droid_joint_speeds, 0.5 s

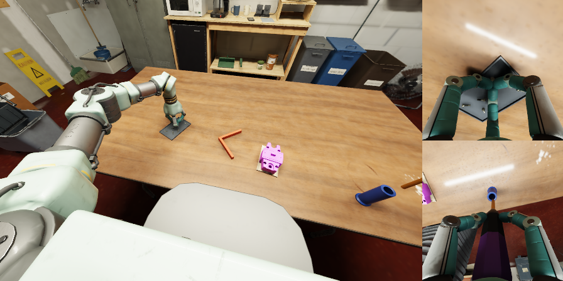R joints 138 79 -118 99 -131 137 -78, 380 -510 265, 0 0 -100, -70 -72 0, 26, tips 0 -20 144, 17 11 144, -19 12 144. L joints 82 35 -96 58 -117 92 -43, 617 327 1, 0 0 -100, 78 -63 0, 0, tips 0 9 131, 7 -4 130, -7 -4 131. Torso joints 285. Base. Camera 101 15 554, 61 14 -78, 22 -98 0

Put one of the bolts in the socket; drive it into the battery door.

[0.00, 0.00, 0.00, 0.00, 0.00, 0.00, 0.00, 0.92, 0.000, 0.000, 0.000, 0.000, 0.000, 0.000, 0.000, 0.000, 0.000, 0.01, 0.00, 0.00, 0.01, 0.00, 0.01, 0.01, 1.00, 0.000, 0.000, 0.000, 0.000, 0.000, 0.000, 0.000, 0.000, 0.000, 0.000, 0.000, 0.000, 0.000]
